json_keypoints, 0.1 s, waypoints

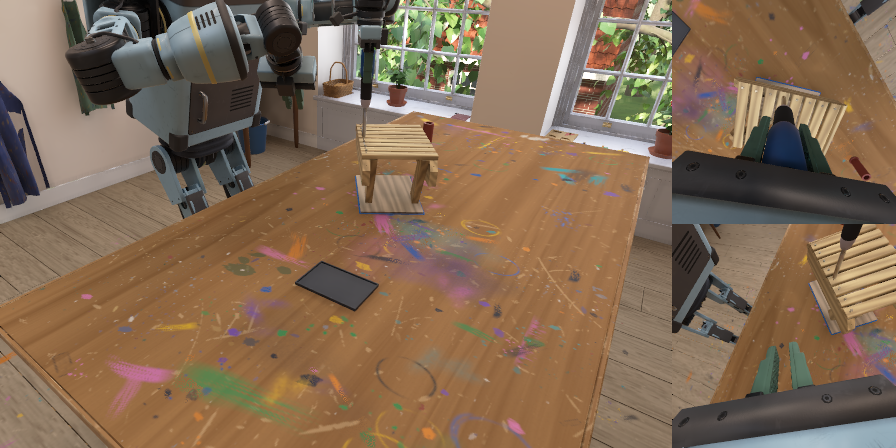R 446 -130 317, -31 54 -78, 87 50 0, 15. L 479 114 341, 0 -1 -100, -59 80 -1, 36. Base. Camera 1076 -859 563, -50 71 -50, 81 58 2
{"right": {"points": [482.8, -195.2, 410.7, 430.5, -139.2, 316.6, 461.0, -121.7, 316.7]}, "left": {"points": [479.4, 115.7, 460.6, 462.5, 136.6, 340.3, 495.9, 91.3, 341.0]}, "base": [0.0, 0.0, 0.000]}

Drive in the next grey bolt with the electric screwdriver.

{"right": {"points": [483.5, -195.2, 410.3, 430.8, -139.3, 316.4, 461.2, -121.7, 316.5]}, "left": {"points": [479.9, 115.9, 456.4, 473.2, 122.2, 336.3, 485.1, 106.0, 336.5]}, "base": [0.1, 0.0, 0.000]}
